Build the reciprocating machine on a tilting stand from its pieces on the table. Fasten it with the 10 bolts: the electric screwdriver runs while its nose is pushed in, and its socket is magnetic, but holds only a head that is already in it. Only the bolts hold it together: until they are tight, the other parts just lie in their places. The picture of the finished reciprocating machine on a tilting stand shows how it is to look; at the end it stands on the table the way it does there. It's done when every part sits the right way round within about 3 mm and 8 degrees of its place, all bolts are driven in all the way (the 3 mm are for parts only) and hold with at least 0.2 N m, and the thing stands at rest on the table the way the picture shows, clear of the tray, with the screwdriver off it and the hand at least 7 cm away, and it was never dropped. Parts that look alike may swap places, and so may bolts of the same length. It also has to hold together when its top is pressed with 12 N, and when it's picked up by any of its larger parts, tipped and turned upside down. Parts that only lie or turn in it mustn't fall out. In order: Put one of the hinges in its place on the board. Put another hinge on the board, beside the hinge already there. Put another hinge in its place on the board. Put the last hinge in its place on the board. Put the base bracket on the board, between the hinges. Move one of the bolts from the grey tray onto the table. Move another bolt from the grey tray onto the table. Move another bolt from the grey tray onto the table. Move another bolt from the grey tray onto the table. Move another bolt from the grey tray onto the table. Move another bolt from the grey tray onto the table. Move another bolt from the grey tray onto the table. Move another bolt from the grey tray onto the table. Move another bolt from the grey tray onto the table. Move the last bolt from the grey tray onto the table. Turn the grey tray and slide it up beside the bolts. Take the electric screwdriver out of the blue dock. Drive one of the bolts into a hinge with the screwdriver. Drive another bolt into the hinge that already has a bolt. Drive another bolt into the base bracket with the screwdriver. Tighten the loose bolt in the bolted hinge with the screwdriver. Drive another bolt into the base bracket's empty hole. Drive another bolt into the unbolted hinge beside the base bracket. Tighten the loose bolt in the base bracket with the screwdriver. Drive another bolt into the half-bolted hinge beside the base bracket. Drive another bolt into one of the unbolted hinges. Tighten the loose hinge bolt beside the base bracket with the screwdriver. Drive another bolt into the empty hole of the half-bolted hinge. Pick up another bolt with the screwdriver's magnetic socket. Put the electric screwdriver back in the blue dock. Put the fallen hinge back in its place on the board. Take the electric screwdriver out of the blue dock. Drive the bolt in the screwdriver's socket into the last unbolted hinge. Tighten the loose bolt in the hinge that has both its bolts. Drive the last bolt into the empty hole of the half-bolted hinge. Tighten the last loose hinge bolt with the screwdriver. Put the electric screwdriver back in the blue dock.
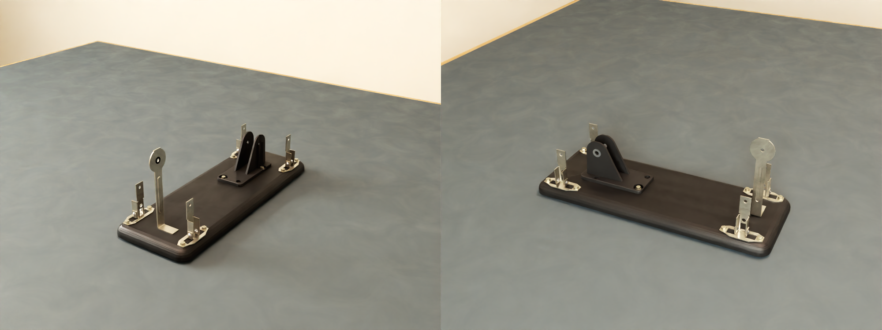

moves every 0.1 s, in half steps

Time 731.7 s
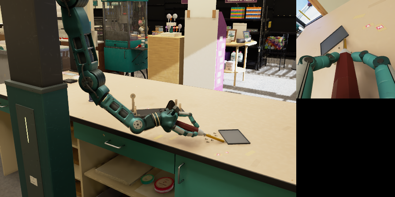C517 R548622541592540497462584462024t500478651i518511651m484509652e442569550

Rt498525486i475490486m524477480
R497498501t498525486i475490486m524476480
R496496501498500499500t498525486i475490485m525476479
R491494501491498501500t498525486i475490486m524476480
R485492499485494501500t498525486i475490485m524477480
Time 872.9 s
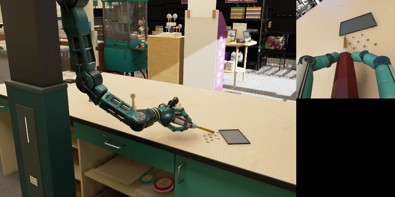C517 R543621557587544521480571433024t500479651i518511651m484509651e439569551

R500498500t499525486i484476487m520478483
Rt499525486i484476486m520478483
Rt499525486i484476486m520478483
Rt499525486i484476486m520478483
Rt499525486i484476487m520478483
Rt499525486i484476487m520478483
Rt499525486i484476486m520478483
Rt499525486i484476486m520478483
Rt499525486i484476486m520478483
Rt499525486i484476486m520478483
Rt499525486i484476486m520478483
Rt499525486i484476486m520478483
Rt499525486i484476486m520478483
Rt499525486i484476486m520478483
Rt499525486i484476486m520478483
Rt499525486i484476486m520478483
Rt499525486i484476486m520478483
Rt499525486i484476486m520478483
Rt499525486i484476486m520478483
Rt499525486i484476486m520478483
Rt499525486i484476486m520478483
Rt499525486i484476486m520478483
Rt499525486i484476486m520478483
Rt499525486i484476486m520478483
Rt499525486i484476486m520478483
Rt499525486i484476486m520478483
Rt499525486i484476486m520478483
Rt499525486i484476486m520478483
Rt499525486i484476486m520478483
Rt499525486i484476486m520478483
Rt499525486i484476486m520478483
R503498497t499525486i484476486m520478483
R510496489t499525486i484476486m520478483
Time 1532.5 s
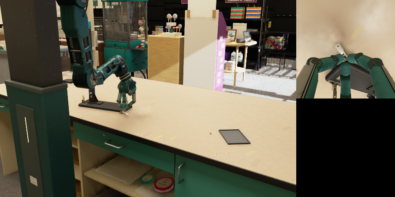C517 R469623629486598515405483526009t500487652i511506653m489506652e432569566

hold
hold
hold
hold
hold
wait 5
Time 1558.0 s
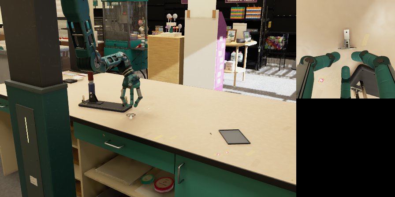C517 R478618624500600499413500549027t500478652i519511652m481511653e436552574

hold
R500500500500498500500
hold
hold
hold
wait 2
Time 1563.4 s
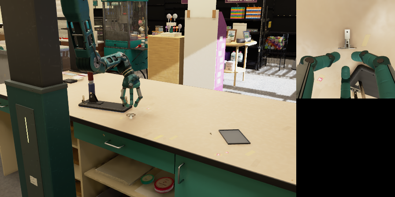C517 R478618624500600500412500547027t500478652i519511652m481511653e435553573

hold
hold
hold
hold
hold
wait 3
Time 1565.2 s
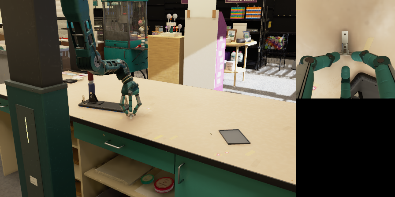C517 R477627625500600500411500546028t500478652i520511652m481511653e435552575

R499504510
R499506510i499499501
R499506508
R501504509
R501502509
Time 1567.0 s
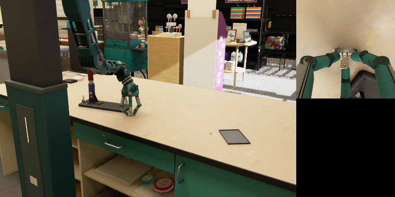C517 R476631630500600500411500546027t500478652i519511652m481511653e437551580

hold
hold
hold
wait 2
R500484500
R500462500500498500500
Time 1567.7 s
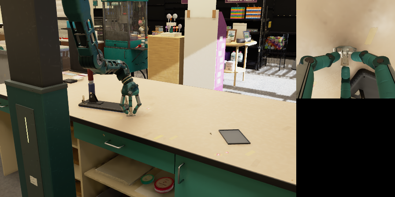C517 R476629630500600500411500546027t500478652i519511652m481511653e437551580

R501450498500490500500
R501454498500478500500
R501468498500468500500
R501482498500462500500
R499492496500462500500
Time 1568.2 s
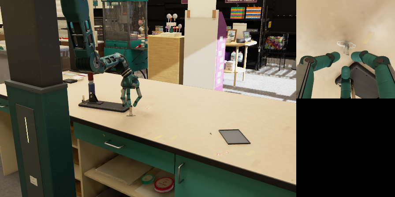C517 R476619629500600500402500522027t500478652i519511652m481511653e434553573

R499494496500462500500
R501494498500462500500
R501494498500462500500
R499494497500462500500
R499494496500462500500
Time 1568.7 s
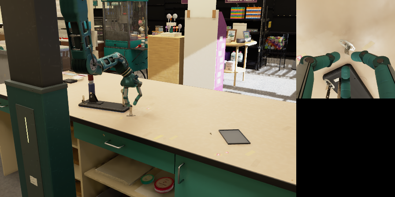C517 R476618628500600500401500486027t500478652i519511652m481511653e432554567

R501494496502462501500
R501494496502462501500
R499494496500464500500
R501494498500464500500
R501496498500468500500
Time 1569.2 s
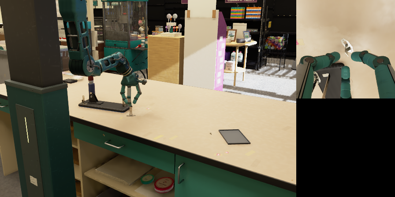C517 R477616628499600500412499453027t500478652i519511652m481511653e430555562

R501496498500476500500
R500496500502484501500
hold
hold
hold
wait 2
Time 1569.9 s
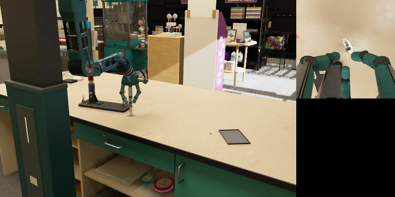C517 R477615627499600500416500445027t500478652i519511652m481511653e430555560

hold
hold
hold
hold
hold
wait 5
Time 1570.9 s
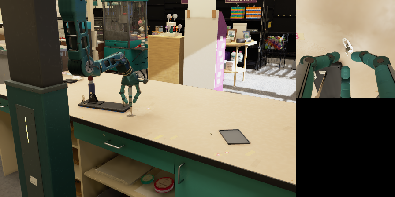C517 R477615627499600500416500445027t500478652i519511652m481511653e430555560

hold
hold
hold
hold
hold
hold
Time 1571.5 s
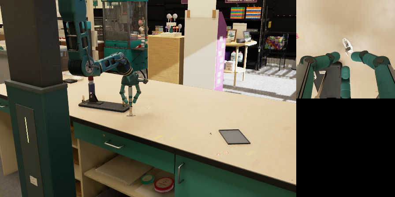C517 R477615627499600500416500445027t500478652i519511652m481511653e430555560

hold
hold
hold
hold
hold
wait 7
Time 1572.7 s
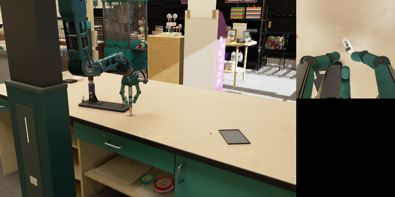C517 R477615627499600500416500445027t500478652i519511652m481511653e430555560

hold
hold
hold
hold
hold
hold
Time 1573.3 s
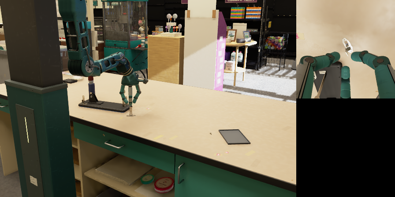C517 R477615627499600500416500445027t500478652i519511652m481511653e430555560

hold
hold
hold
hold
hold
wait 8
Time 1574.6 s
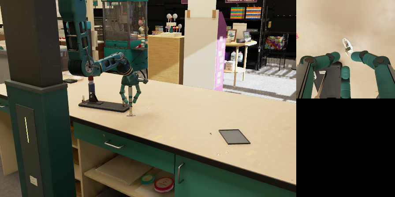C517 R477615627499600500416500445027t500478652i519511652m481511653e430555560

hold
R501508498
R499520497498502499500
R499528497
R501530498
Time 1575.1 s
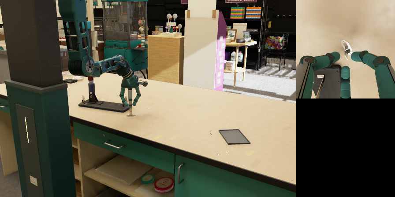C517 R477620627499600500416499446027t500478652i519511652m481511653e430555561

R501530498
R501524498
R500514500
R500506500
hold
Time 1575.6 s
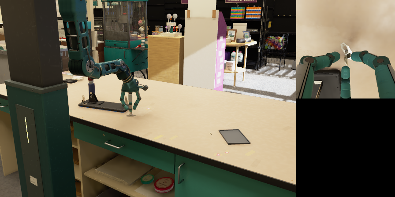C517 R477624627499600500416499446027t500478652i519511652m481511653e430555561

R500500500500502500500
Rt500503500i498499500m503498500
Rt500505500i496498500m505497500
Rt500505500
Rt500505500i496498500m505497500
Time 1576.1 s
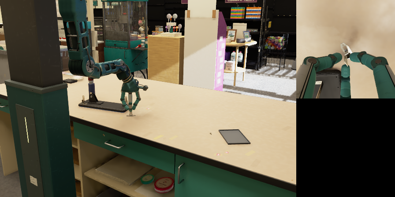C517 R477624627499600500415499447018t500483652i516509652m485509653e430555561

Rt500505500i496498500m505497500
Rt500505500i496498500m505497500
Rt500505500i496498500m505497499
Rt500505500i496498500m505497499
Rt500505500i496498500m505497500
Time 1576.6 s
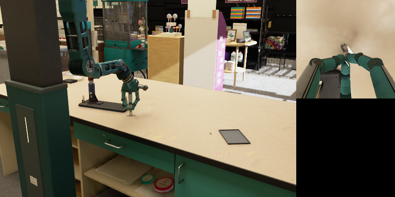C517 R477624627499600500415499447005t500490653i511506652m491505652e430555561

Rt500505500i496498500
Rt500503500i499500500
Rt500502498i497498498m503499498
hold
hold
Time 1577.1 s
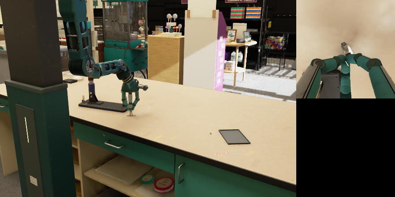C517 R477624627499600500415499447002t500492652i509505652m493504653e430555561

Ri498499499
hold
hold
hold
hold
hold
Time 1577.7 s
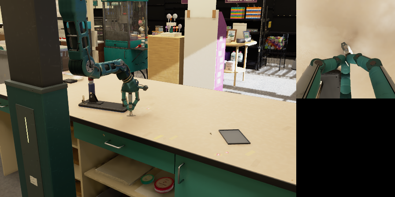C517 R477624627499600500415499447002t500492652i509505652m493504653e430555561

hold
hold
R497492501
R494472506500506500500
R484454516500514500500
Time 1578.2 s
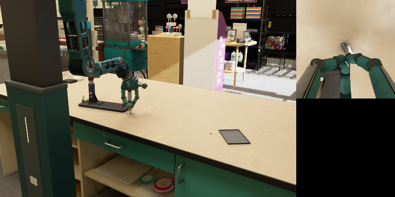C517 R476620628500600500414500449002t500492652i509505652m493504653e430555561

R471448534500524500500
R459456545500534500500
R454476552500538500500
R455494550500538500500
R461502545500536500500
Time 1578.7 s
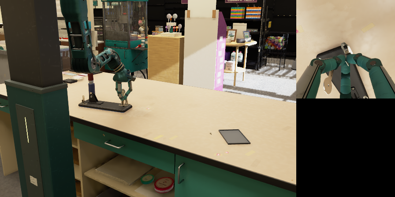C517 R465613639500600500402500478002t500492652i509505652m493504653e431554570

R468510537500530500500
R479522522499518502500
R488526509499508502500
R495516502
hold
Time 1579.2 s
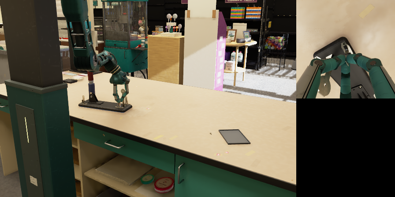C517 R461618644500600500400500490002t500492652i509505652m493504653e431552578

hold
hold
hold
hold
hold
hold
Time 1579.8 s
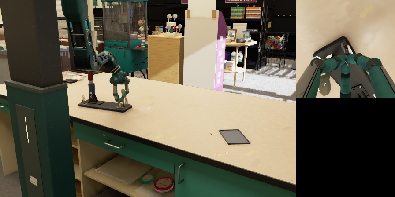C517 R461617644500600500400500490002t500492652i509505652m493504653e431552578

hold
hold
hold
hold
hold
hold
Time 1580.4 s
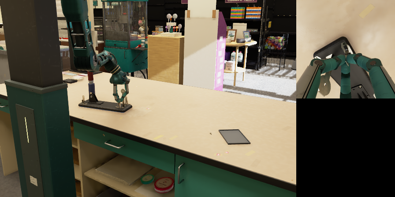C517 R461618644500600500400500490002t500492652i509505652m493504653e431552578

hold
hold
hold
hold
hold
hold
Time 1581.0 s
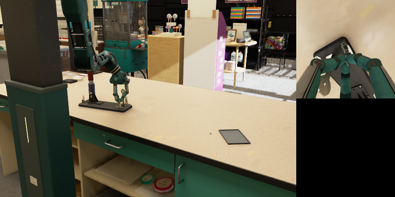C517 R461618644500600500400500490002t500492652i509505652m493504653e431552578

hold
hold
hold
hold
hold
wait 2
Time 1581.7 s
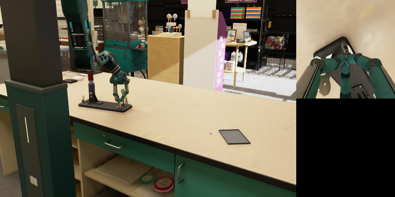C517 R461617644500600500400500490002t500492652i509505652m493504653e431552578

hold
hold
hold
hold
hold
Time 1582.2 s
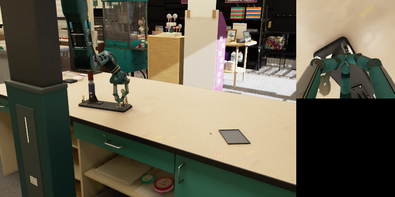C517 R461617644500600500400500490002t500492652i509505652m493504653e431552578

R502502501
R502504501500496500500
R500506500500494500500
R501510498500494500500
R501510498
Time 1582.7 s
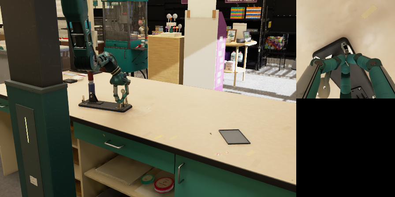C517 R461619644500600500401500487002t500492652i509505652m493504653e431552577

R500506500
hold
hold
R500500500
hold
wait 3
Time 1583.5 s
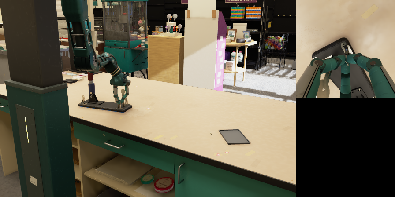C517 R461620644500600500401500487002t500492652i509505652m493504653e431552577

Rt500501499i499499499m501499499
Rt500499500i501500500m499500500
hold
Rt500498500i502501500m498501500
Rt500498500i502501500m498501500
Rt500496500i503502500m497502500
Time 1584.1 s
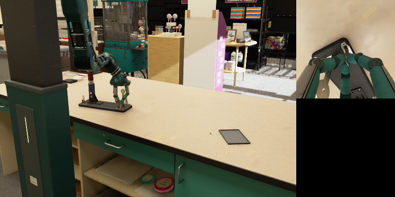C517 R461620644500600500401500487006t500490652i511506652m491505653e431552577

Rt500491500i507504500m492505500
Ri505503500
hold
hold
R500490500
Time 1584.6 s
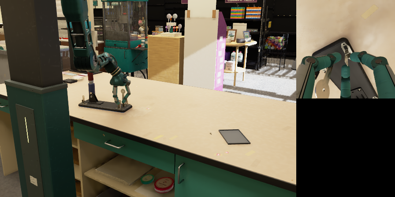C517 R461620644500600500401500487022t500481652i517510653m483510653e431552577

R500476500
R500468500
R501466498
R499474497
hold
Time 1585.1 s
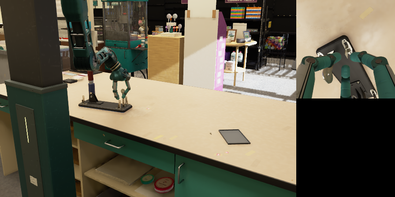C517 R461612644500600500401500487022t500481652i517510653m483510653e431552577

R500498500
hold
hold
hold
hold
hold
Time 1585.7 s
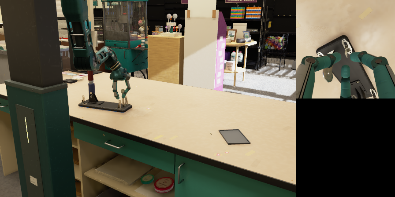C517 R461612644500600500401500487022t500481652i517510653m483510653e431552577

hold
hold
hold
hold
hold
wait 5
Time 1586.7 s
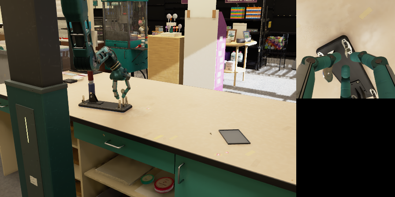C517 R461612644500600500401500487022t500481652i517510653m483510653e431552577

hold
hold
hold
hold
hold
hold
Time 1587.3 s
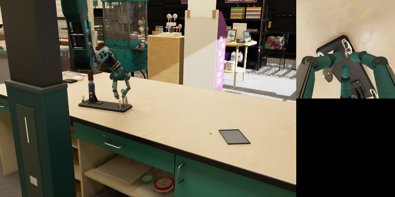C517 R461612644500600500401500487022t500481652i517510653m483510653e431552577

hold
hold
hold
hold
hold
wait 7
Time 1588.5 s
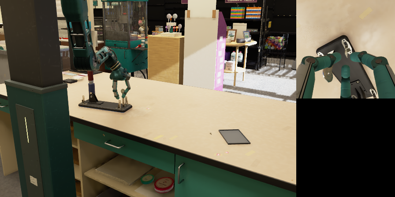C517 R461612644500600500401500487022t500481652i517510653m483510653e431552577

hold
hold
hold
hold
hold
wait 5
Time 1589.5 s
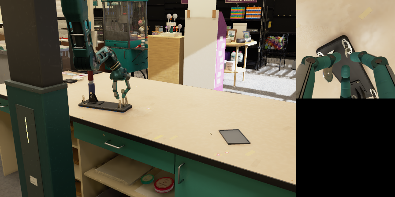C517 R461612644500600500401500487022t500481652i517510653m483510653e431552577

hold
hold
hold
hold
hold
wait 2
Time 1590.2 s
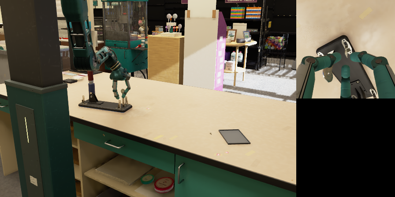C517 R461612644500600500401500487022t500481652i517510653m483510653e431552577

hold
hold
hold
hold
hold
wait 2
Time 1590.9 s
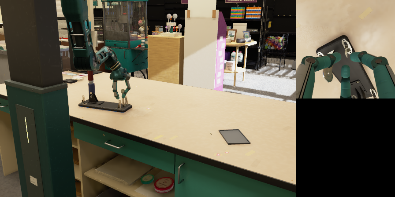C517 R461612644500600500401500487022t500481652i517510653m483510653e431552577

hold
hold
hold
hold
hold
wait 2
